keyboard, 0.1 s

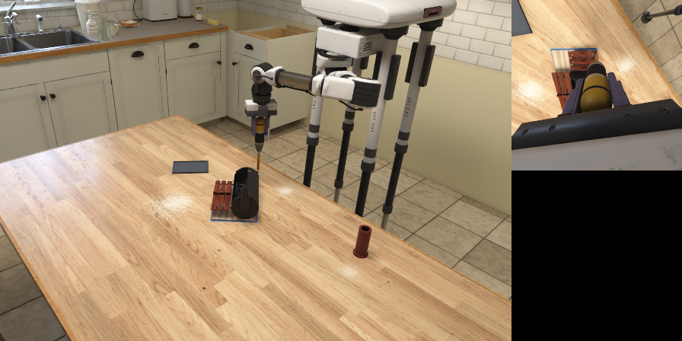R 40 669 1456, 0 100 0, 98 0 20, 36. Base. Camera 891, 2 50 87, 100 -4 0

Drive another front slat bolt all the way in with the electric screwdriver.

> a1 x36
